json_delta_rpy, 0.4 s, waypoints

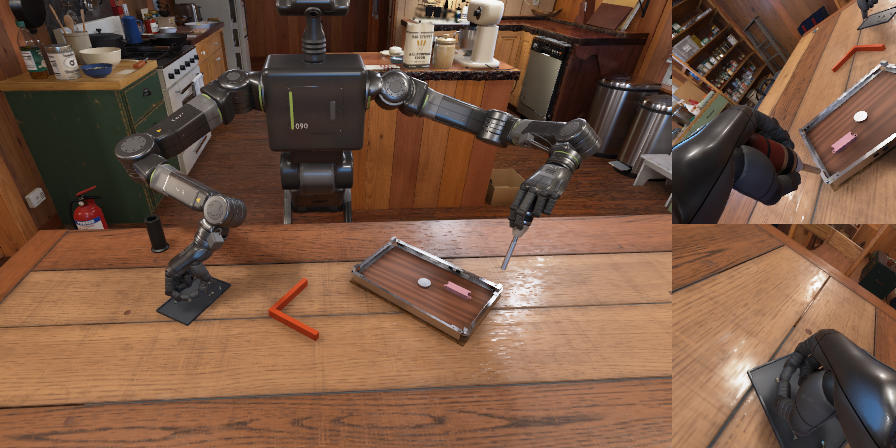R 529 -293 32, 22 3 -97, 17 -98 0, 0, tips 18 39 106, 19 52 108, 7 45 63, -10 42 56, -22 42 51. L 484 450 191, 21 -22 -95, -59 75 -30, 26, tips 15 -25 124, 23 -65 125, 7 -67 125, -11 -44 56, -22 -42 51. Base. Camera 1194 1 658, -84 5 -54, 5 100 0

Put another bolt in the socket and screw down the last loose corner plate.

{"right": {"position": {"x": -1.6, "y": 5.9, "z": 25.3}, "rotation": {"roll": 0.2, "pitch": -0.8, "yaw": 14.8}, "thumb": {"thumb_x": 2.1, "thumb_y": 15.0, "thumb_z": -10.2}, "index": {"index_x": 3.4, "index_y": -15.6, "index_z": -11.4}, "middle": {"middle_x": 0.0, "middle_y": 0.0, "middle_z": -0.1}, "ring": {"ring_x": -0.1, "ring_y": 0.3, "ring_z": -0.3}, "little": {"little_x": 0.4, "little_y": 0.0, "little_z": 0.0}}, "left": {"position": {"x": -0.3, "y": 0.0, "z": 1.2}, "grip": 0.11, "thumb": {"thumb_x": 0.4, "thumb_y": -29.2, "thumb_z": -10.1}, "index": {"index_x": -1.9, "index_y": 11.1, "index_z": -3.3}, "middle": {"middle_x": -0.1, "middle_y": 13.9, "middle_z": -5.9}, "ring": {"ring_x": 0.2, "ring_y": 0.0, "ring_z": -0.4}, "little": {"little_x": 0.5, "little_y": 0.0, "little_z": 0.0}}, "base": {"forward": -0.1, "left": 0.0, "turn_left": 0.0}}
